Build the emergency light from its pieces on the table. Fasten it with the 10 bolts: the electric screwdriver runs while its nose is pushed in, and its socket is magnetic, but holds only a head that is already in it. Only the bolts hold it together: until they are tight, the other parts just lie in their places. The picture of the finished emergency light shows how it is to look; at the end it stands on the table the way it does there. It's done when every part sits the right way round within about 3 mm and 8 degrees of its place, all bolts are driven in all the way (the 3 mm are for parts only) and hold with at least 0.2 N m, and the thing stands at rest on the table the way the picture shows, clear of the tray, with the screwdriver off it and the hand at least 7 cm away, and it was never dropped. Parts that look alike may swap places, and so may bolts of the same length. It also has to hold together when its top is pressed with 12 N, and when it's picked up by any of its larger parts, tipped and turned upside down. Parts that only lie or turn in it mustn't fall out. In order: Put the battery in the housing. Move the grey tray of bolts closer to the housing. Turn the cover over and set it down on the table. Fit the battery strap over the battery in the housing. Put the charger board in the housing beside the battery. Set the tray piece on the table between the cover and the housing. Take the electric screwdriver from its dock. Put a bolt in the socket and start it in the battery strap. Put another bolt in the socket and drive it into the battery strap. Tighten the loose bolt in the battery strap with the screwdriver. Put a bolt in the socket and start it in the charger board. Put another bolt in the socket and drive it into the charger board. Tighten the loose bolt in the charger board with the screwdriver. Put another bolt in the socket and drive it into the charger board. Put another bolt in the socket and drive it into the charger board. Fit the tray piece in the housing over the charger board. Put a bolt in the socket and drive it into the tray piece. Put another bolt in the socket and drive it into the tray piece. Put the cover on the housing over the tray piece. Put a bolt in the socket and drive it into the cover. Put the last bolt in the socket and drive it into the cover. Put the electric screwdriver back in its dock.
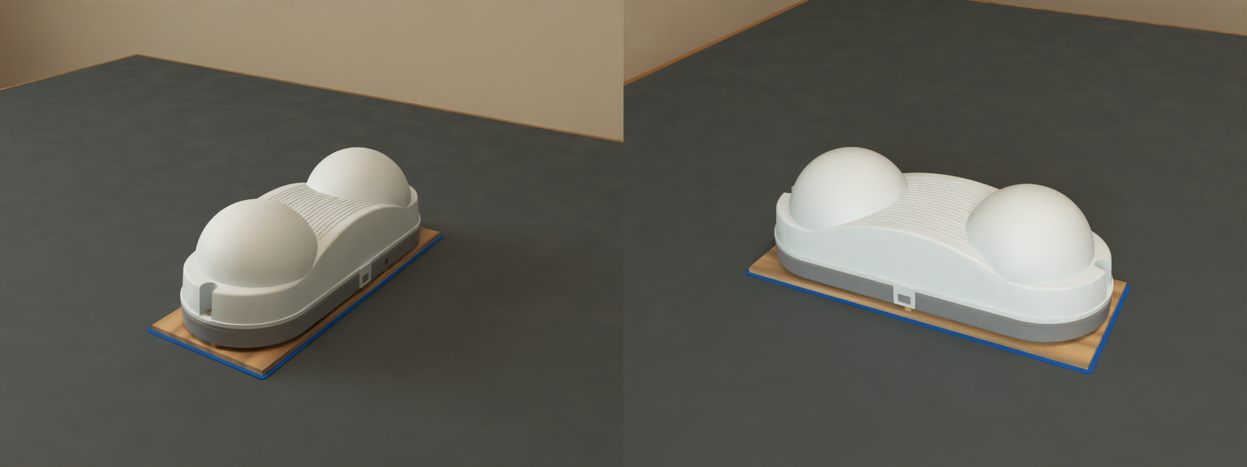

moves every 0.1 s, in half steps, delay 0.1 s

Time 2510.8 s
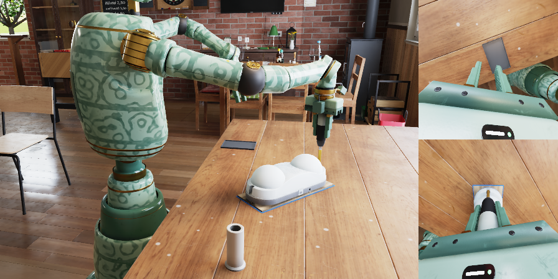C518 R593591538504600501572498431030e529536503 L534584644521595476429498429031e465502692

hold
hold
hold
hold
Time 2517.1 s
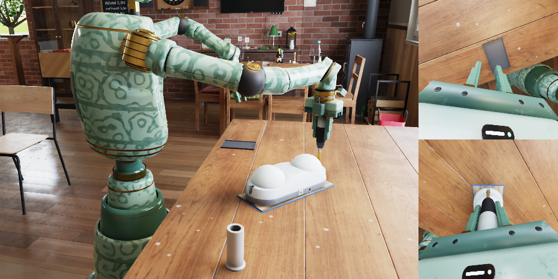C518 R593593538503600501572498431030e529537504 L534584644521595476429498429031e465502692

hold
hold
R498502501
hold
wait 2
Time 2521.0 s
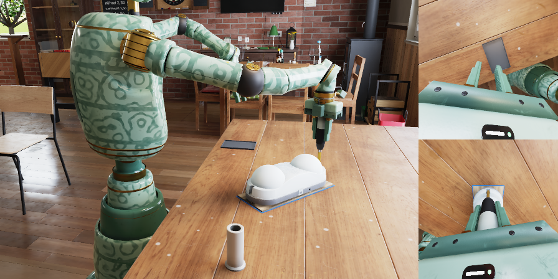C518 R593594538504600500572498431030e528538504 L534584644521595476429498429031e465502692

hold
hold
hold
hold
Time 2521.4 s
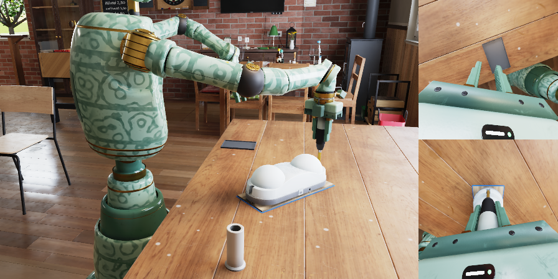C518 R593594538504600500572498431030e528538504 L534584644521595476429498429031e465502692

hold
hold
hold
hold
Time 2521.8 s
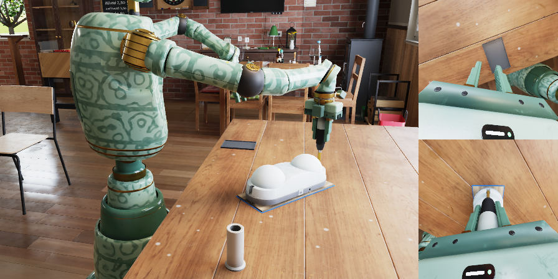C518 R593594538504600500572498431030e528538504 L534584644521595476429498429031e465502692

hold
hold
hold
hold
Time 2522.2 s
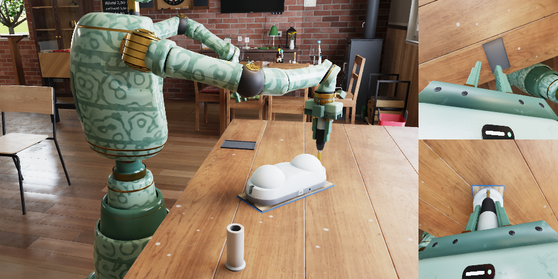C518 R593595538504600500572498431030e528538504 L534584644521595476429498429031e465502692

hold
hold
hold
hold
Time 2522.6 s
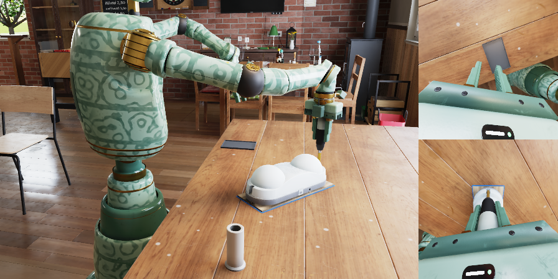C518 R593595538504600500572498431030e528538504 L534584644521595476429498429031e465502692

hold
R500508500
hold
hold
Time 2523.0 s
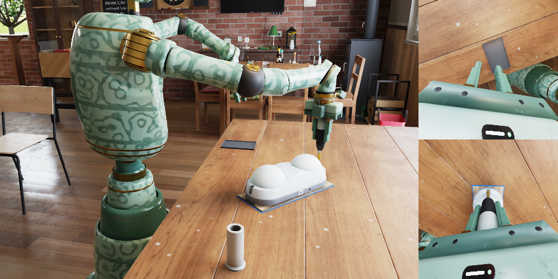C518 R593595538504600501573498431030e528538504 L534584644521595476429498429031e465502692

hold
hold
hold
hold
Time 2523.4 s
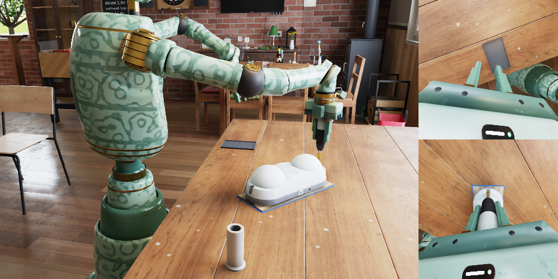C518 R593595538503600501572498431030e528538504 L534584644521595476429498429031e465502692

hold
hold
hold
hold
